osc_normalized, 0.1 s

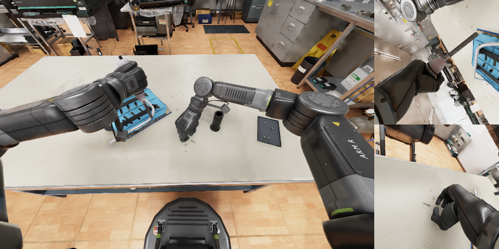R 434 -1 774, -4 0 -100, -75 66 3, 0, tips 18 36 106, 18 58 108, 6 44 74, -10 40 66, -21 39 60. L 519 200 1008, 78 55 -30, -56 82 6, 0, tips 36 -63 103, 20 -35 72, 5 -34 71, -9 -30 66, -21 -29 65. Base. Camera 157 2 1252, 59 1 -81, 1 -100 0

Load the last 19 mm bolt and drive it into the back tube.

[-0.024, -0.027, -0.015, 0.000, 0.001, 0.058, 1.00, 0.000, 0.000, 0.000, 0.000, 0.000, 0.000, 0.000, 0.000, 0.000, 0.000, 0.000, 0.000, 0.000, 0.000, 0.000, 0.000, 0.000, 0.000, 0.000, 0.000, 0.000, 1.00, 0.000, 0.000, 0.000, 0.000, 0.000, 0.000, 0.000, 0.000, 0.000, 0.000, 0.000, 0.000, 0.000, 0.000, 0.000, 0.000, 0.000, 0.000]
